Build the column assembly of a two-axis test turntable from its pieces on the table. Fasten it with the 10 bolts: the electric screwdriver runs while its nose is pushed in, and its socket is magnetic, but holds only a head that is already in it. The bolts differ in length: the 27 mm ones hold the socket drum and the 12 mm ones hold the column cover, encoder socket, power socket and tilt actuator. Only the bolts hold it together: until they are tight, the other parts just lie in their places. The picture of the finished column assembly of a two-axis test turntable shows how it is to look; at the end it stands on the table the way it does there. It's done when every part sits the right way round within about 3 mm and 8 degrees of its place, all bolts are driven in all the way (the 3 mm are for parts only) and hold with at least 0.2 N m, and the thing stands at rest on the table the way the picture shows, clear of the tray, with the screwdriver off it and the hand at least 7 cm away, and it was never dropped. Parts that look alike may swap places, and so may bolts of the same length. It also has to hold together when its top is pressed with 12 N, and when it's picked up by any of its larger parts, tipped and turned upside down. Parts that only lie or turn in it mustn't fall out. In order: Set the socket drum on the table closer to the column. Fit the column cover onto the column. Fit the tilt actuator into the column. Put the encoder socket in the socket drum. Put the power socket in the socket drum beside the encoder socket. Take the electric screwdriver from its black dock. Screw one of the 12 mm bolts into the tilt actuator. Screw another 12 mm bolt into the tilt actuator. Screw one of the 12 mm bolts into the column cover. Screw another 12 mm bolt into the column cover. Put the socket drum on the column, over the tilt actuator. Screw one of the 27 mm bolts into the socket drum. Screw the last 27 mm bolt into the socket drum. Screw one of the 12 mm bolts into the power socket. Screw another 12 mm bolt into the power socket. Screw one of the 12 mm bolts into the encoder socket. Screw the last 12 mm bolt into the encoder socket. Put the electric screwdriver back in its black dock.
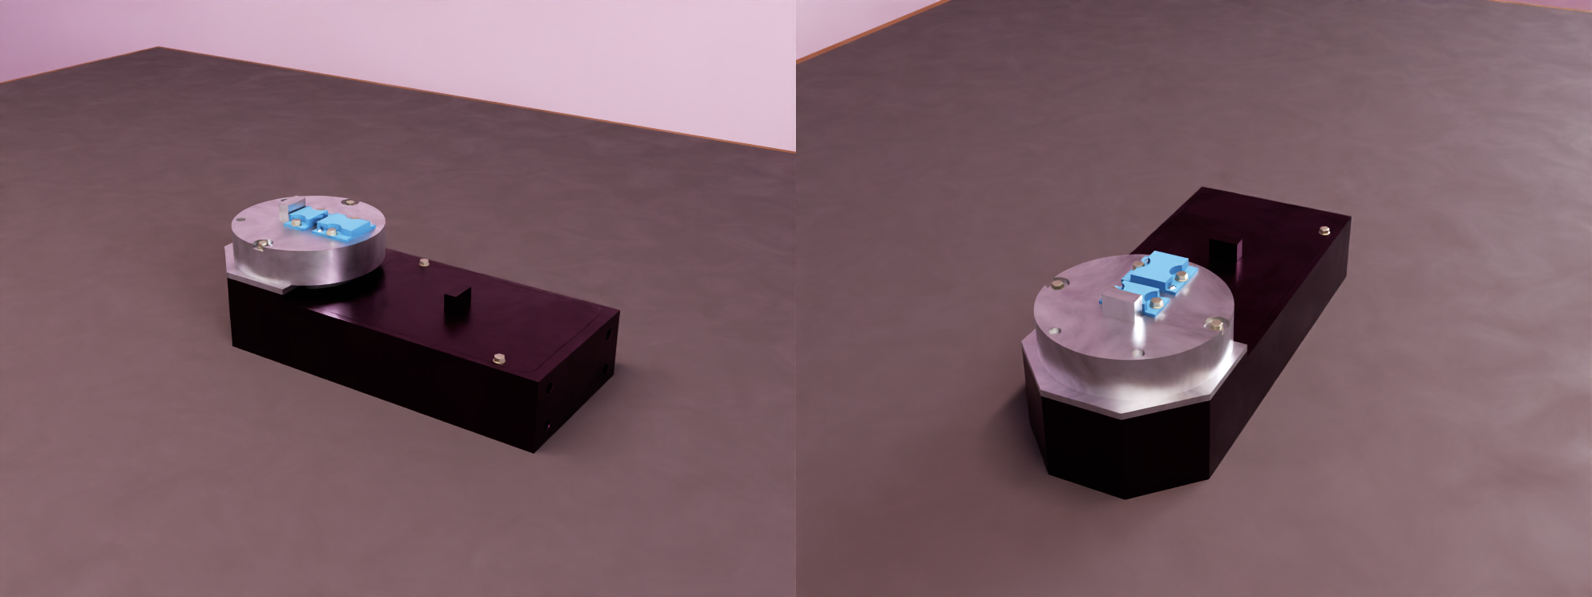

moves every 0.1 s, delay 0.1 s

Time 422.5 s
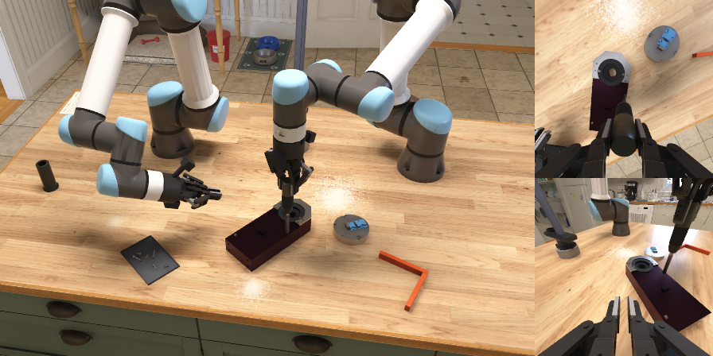C539 R463723505584544532536501407010 L511704489500600501577500437030

L500504500
hold
hold
L500504500
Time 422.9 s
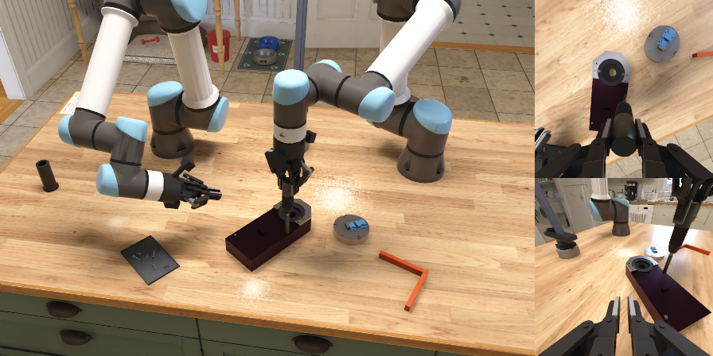C539 R463723505584544532536501407010 L511704489500600501577500437030

hold
hold
hold
hold
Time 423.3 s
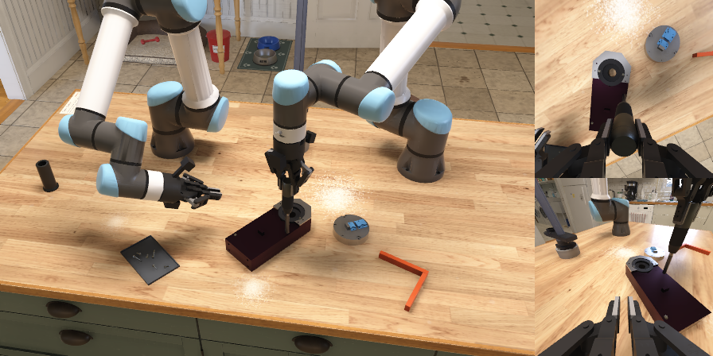C539 R463723505584544532536501407010 L511704489500600501577500437030

hold
hold
hold
hold
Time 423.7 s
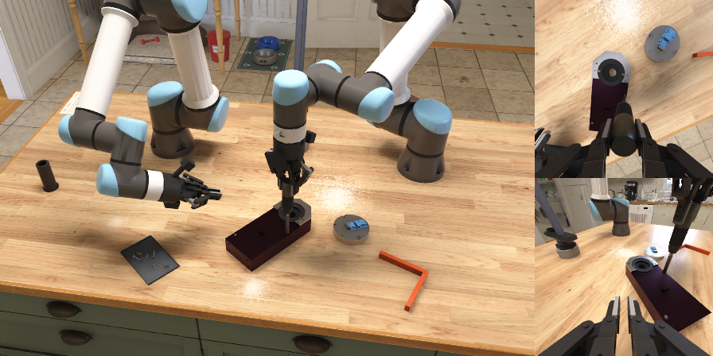C539 R463723505584544532536501407010 L511704489500600501577500437030

hold
hold
hold
hold
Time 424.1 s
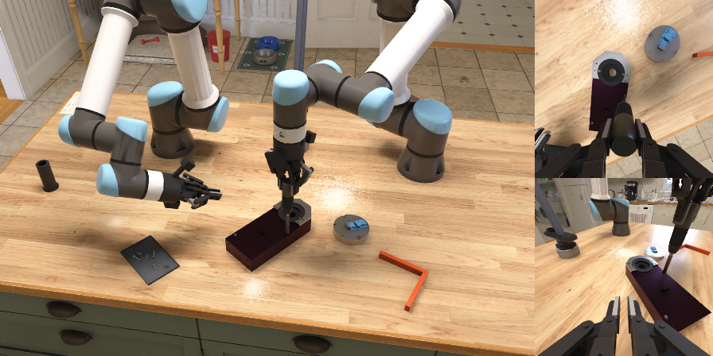C539 R463723505584544532536501407010 L511704489500600501577500437030

hold
hold
hold
hold
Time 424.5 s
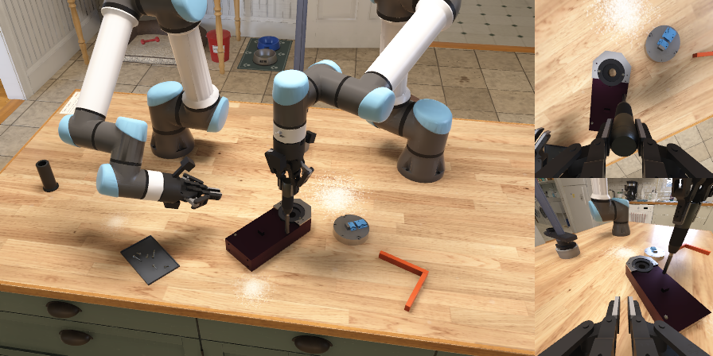C539 R463723505584544532536501407010 L511704489500600501577500437030

hold
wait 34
R503501499498497500503 L501500500
R509502499494493501500 L501494500
R517503499488487501500 L501489499
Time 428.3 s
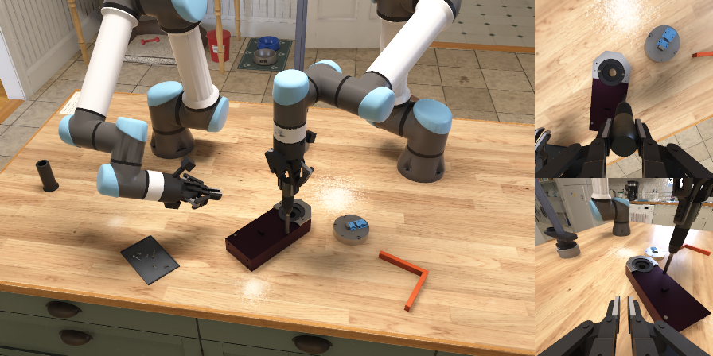C539 R464723505583545533537499407010 L511704489500600501577500437030

R527503500482479501500 L502482496
R533503500479473500509 L509479490500497500500
R535503499477471500500 L519477482500494500500
R536504498477470499500 L527474476500493500500
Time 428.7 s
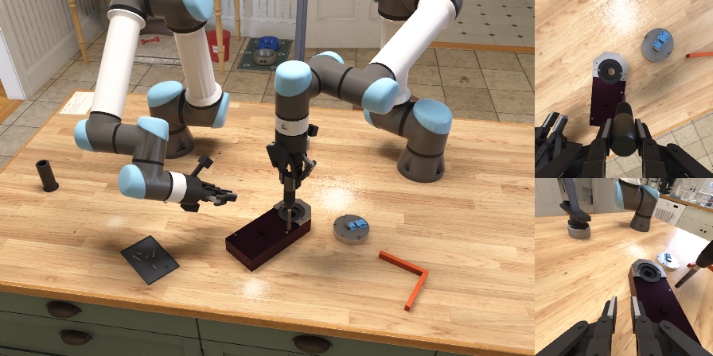C539 R474724505571555544563479425019 L513697487500600500578500438030

R537505497478469498500 L531473473500492500500
R536506496479470497504 L531473472500491500500
R536505497479469497500 L531473471500491499500
R537505498479468496500 L531472470500492499500
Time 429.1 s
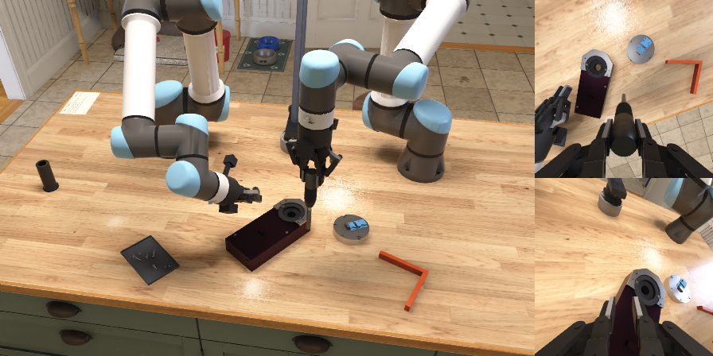C539 R490727504550570552587458473023 L526686476500600500585501448030

R537504498479468496500 L529473472500492499500
R537504498480468496504 L528473474500491500500
R537504497481467495500 L529475475500492500500
R537505496481465495500 L524480479500493500500
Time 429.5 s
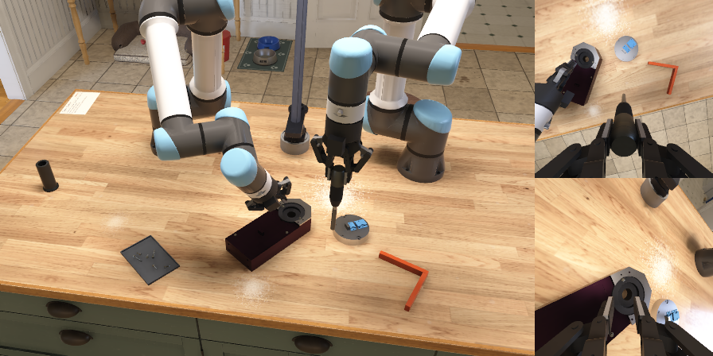C539 R507729503529583548583453531027 L539674463500600500591500460030

R537504495481465496500 L515487486500495499500
R537504496482466497503 L507493492
R539504497483465496500
R539505497483465497500 L500499499
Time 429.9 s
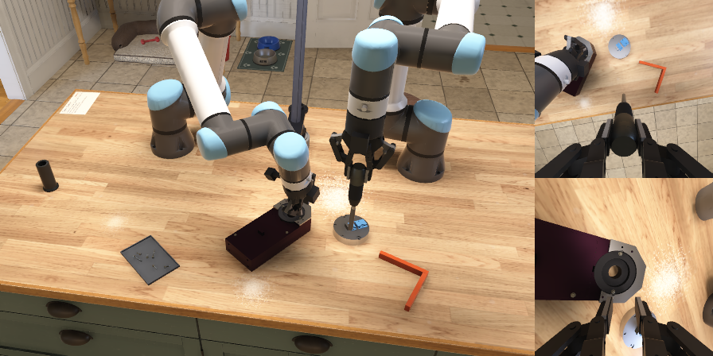C539 R524731501512593534548465580030 L547667457500600501594500466030

R539505497483464498500 L500499500
R538505497484465498500
R537504497485467499500
R534504497487472499500
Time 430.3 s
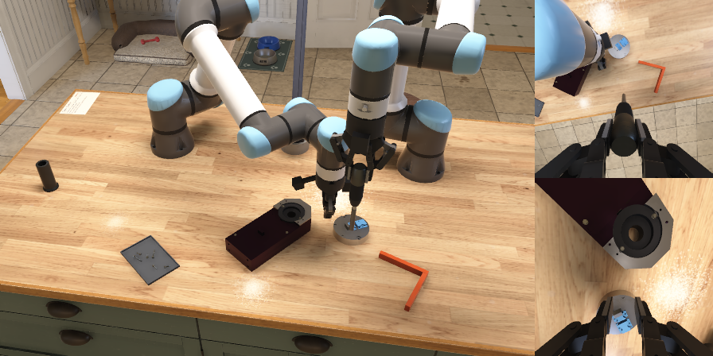C539 R541733499502599515497486599030 L547667457501600501594500466030

R524503497491481500500
R512503497494490500500
hold
R500501500
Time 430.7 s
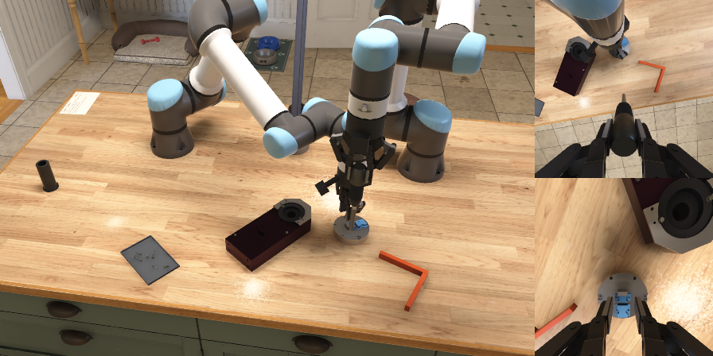C539 R552734498500600500466499594030 L547667457501600501594500466030

hold
R500500500500500500500
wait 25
R500502500
R500506500
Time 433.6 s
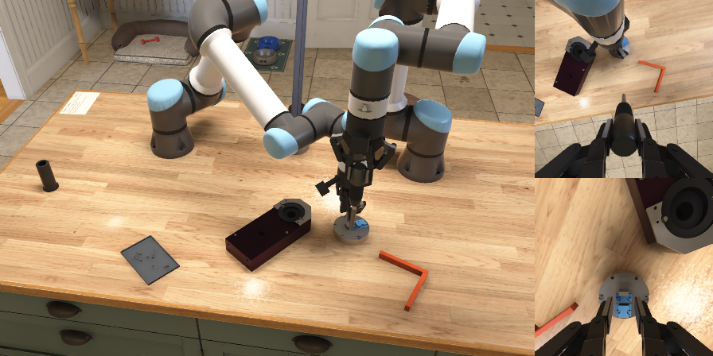C539 R552734498500600500466500594030 L547667457501600501594500466030

R499512500
R499518501500501500500
R499520501
R500517501500501500500
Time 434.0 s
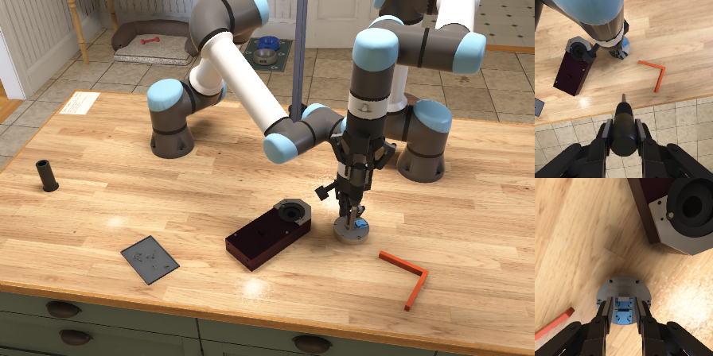C539 R552739498500600500466500594030 L547667457501600501594500466030

R500512500
R500508500
R500505500
hold
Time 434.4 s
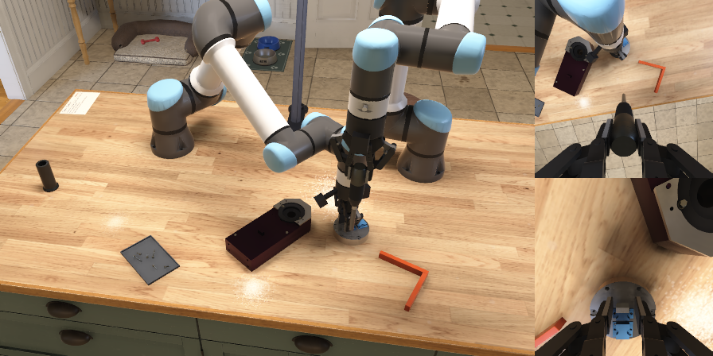C539 R552745498500600500467500594030 L547667457501600501594500466030

hold
R500500500500500500470
hold
hold
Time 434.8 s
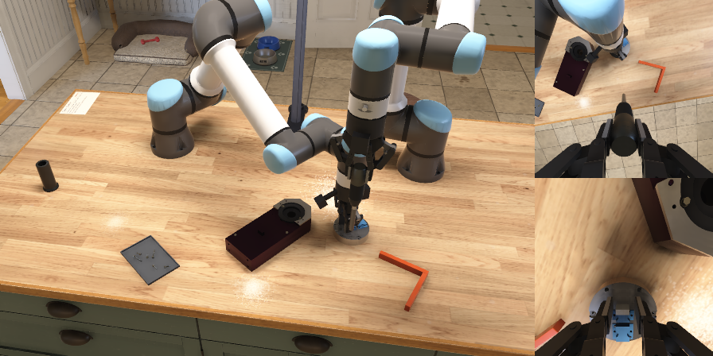C539 R552746498500600500467500594027 L547667457501600501594500466030

hold
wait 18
R500499500
R501492500
R501483499
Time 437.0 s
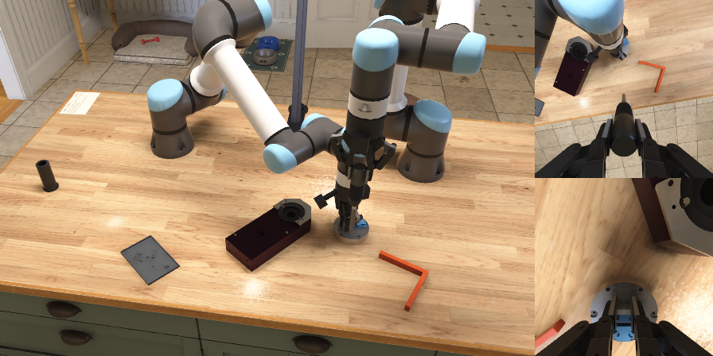C539 R552745498500600500467500594017 L547667457501600501594500466030

R500472499500501499500
R497466499500504499500
R494466500500511500500
R490470501501520500500
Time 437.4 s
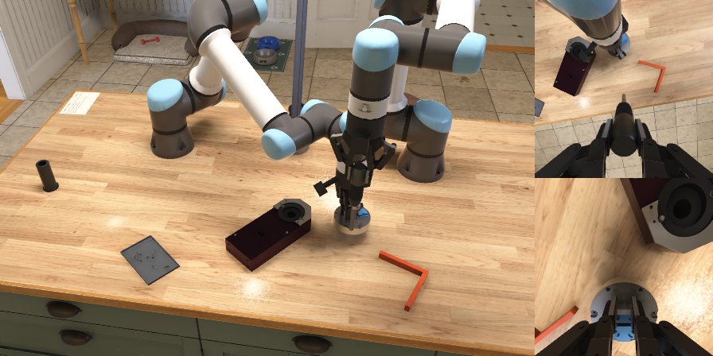C539 R551733498501600499472501596017 L547667457501600501594500466030

R483476503501533500500
R478486505501542500500
R478493504500546500500
R479497503500547500500
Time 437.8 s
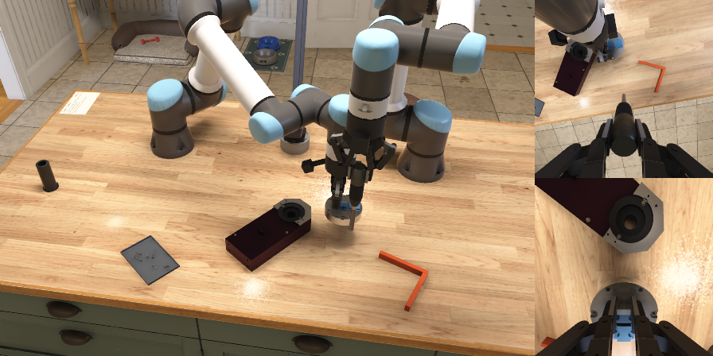C539 R543725500501600500526500597017 L547667457500600501594500466030

R478499504500547501500
R477500505500548500500
R477499505500547500500
R477498506501546500500
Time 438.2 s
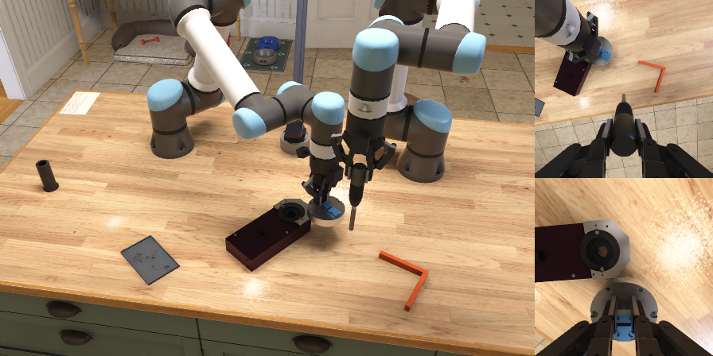C539 R533725502500600499584500555017 L547667457500600501594500466030

R477498506500547500500
R478500506500547500500
R478500505500547500500
R477500504500547500500
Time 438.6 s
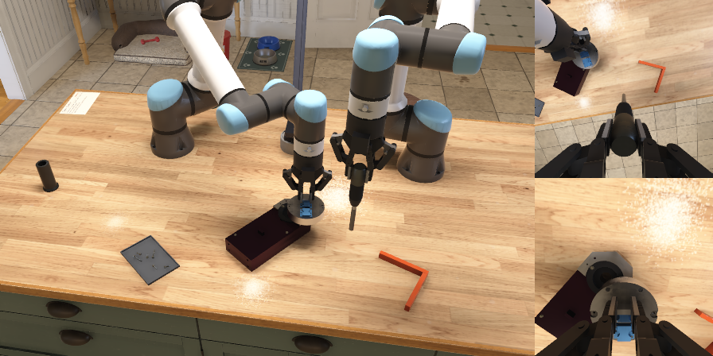C539 R523725504500600500599500485017 L547667457500600501594500466030

R478503505500546500500
R481507505500540500500
R489510502500524501500
R496511500500509501500
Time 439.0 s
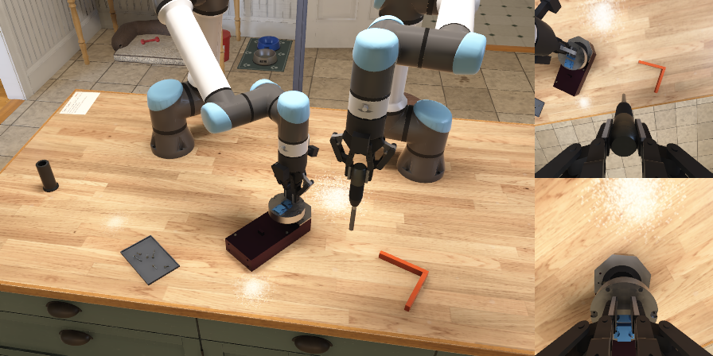C539 R514727506500600500570500429017 L547667457500600501594500466030

R499507500
hold
hold
hold
hold
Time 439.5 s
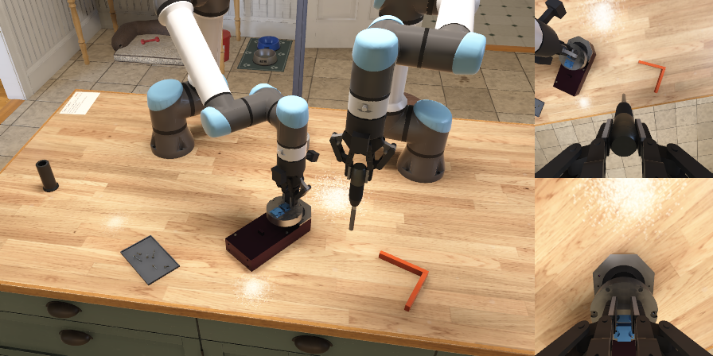C539 R514730506500600500568500426017 L547667457501600501594500466030

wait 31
R501499501
R503499503
R507499506
R511500510
R512502512
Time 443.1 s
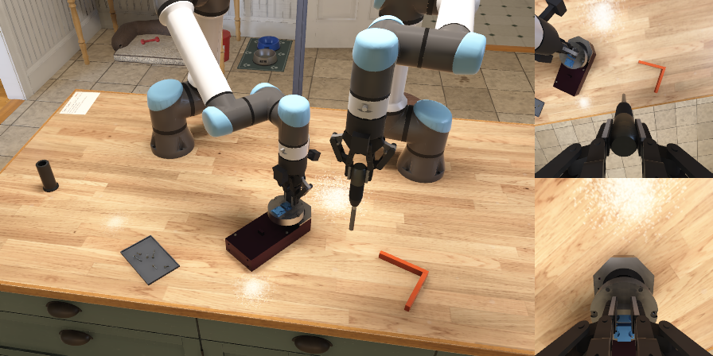C539 R515730508500600500568500426017 L547667457501600501594500466030

R508504508
R504504504
R501503501
hold
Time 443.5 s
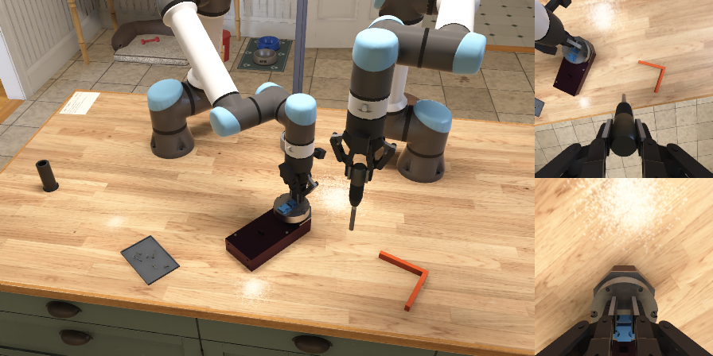C539 R519731511499600500568500426017 L547667457501600501594500466030

R500500499
R500500499500499500500
hold
R500500500
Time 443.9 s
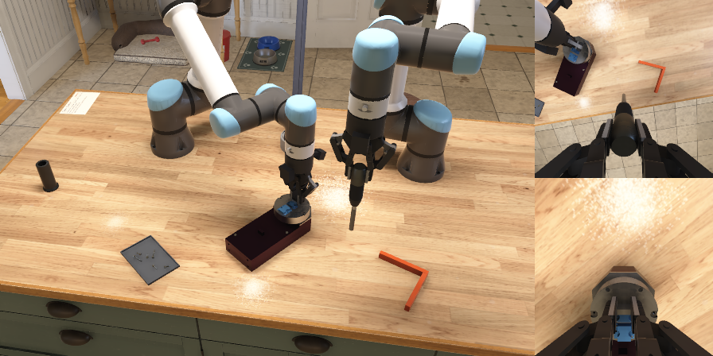C539 R519732511500600500568500427017 L547667457501600501594500466030

R500500501
R499501501
hold
R498500500
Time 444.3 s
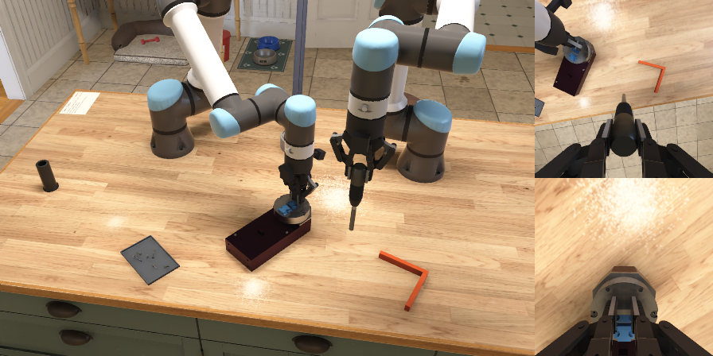C539 R519732511500600500568500427017 L547667457501600501594500466030

R499500499500501500500
R499500499500501501500
hold
R500501500
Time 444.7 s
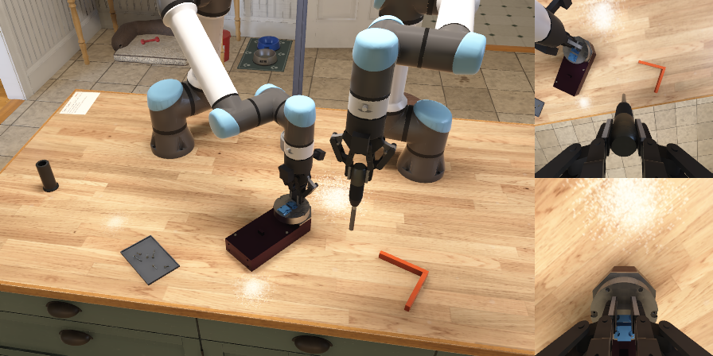C539 R519732511500600500568500426017 L547667457501600501594500466030

hold
R500500500
hold
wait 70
R500501500500500500514
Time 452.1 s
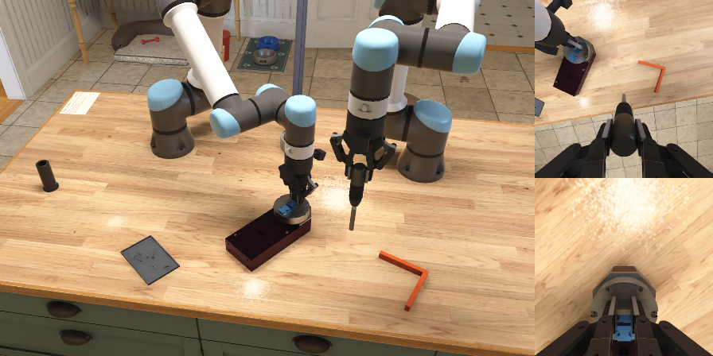C539 R519732511499600500568500426017 L547667457501600501594500466030

R500501500500500500513
hold
hold
hold
